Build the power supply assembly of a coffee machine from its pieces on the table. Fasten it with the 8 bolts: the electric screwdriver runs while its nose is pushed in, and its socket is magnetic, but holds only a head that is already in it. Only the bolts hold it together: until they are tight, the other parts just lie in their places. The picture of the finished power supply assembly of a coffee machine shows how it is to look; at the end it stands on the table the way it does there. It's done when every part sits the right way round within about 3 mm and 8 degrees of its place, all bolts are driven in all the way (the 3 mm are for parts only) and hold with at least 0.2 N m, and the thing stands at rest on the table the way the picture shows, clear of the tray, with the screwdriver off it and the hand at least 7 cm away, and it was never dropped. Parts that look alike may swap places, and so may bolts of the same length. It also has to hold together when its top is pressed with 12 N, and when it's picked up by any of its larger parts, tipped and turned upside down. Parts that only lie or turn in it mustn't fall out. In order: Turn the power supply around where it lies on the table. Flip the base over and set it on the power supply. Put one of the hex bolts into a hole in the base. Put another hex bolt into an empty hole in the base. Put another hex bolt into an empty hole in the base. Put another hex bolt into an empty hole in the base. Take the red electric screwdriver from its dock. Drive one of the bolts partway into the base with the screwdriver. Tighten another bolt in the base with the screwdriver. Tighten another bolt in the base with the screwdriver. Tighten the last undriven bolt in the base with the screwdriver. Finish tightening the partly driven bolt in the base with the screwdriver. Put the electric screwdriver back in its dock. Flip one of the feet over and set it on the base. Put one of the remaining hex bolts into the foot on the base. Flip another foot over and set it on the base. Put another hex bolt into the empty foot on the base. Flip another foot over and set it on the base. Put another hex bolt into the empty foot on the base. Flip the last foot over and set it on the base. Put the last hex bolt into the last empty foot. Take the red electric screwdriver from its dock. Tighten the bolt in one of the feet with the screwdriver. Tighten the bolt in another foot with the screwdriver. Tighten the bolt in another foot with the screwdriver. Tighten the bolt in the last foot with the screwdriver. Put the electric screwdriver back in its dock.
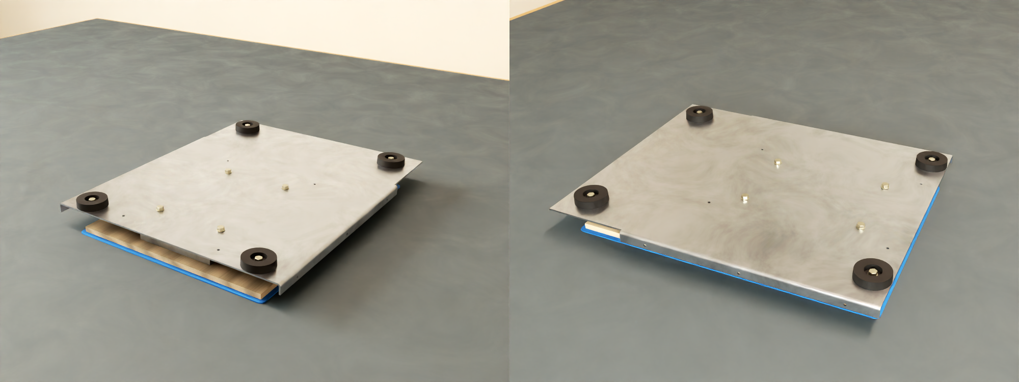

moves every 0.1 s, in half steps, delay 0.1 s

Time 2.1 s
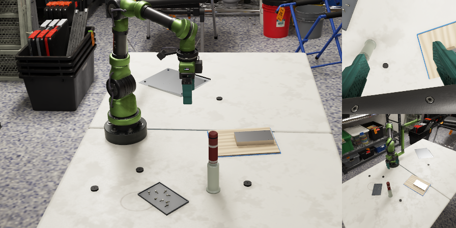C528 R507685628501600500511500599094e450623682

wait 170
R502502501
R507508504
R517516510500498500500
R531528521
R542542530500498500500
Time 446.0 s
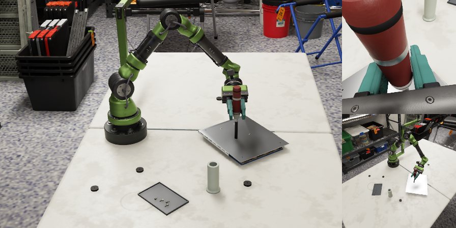C528 R550720652501544410400500499034e493642703

hold
R502500499
R502500501
R501498504
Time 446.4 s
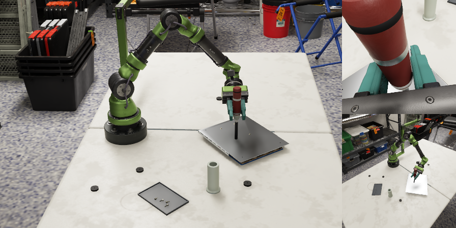C528 R551721652500544410400500499034e493643703

R499498502
R498500501
hold
R500502500
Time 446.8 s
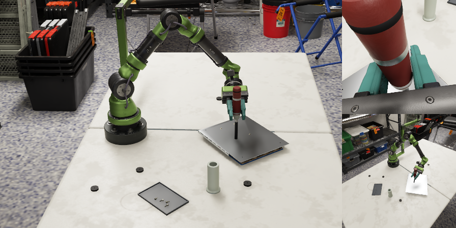C528 R550721652501544410400500499034e493642703

hold
R500504500
R500506500
R500508500
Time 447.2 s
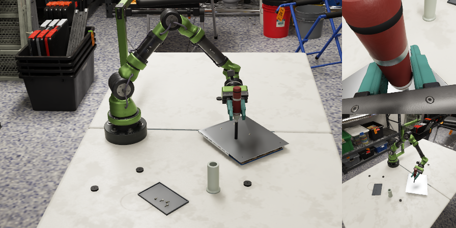C528 R550721652501544410400500499034e493643703

hold
R499506498
hold
R500506500
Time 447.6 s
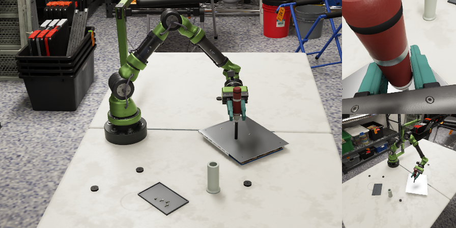C528 R551721652501544410400500499034e494643703

hold
hold
hold
R500506500
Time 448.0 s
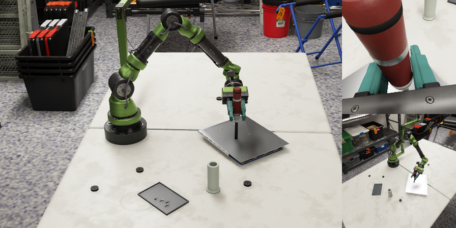C528 R551722652501544410400500499034e494643703

hold
hold
hold
hold
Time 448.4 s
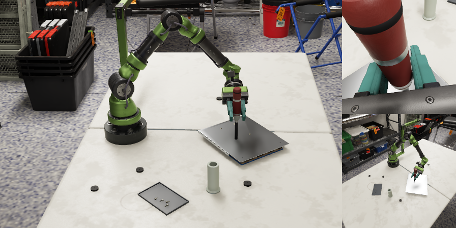C528 R551722652501544410400500499034e494643703

hold
R498506501
hold
R500506500
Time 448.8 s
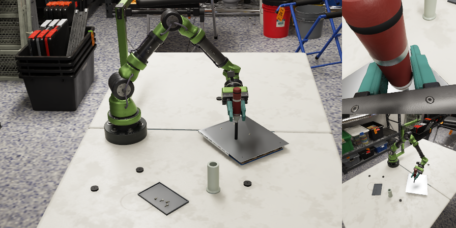C528 R550722652501544410400500499034e494643703

hold
R500506500
hold
hold
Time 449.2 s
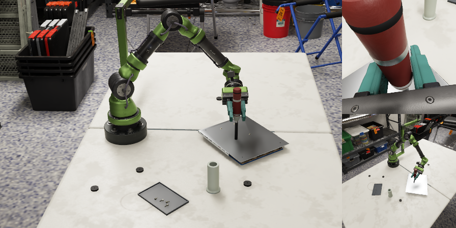C528 R551722652501544410400500499034e494643703

R500506500
hold
hold
hold
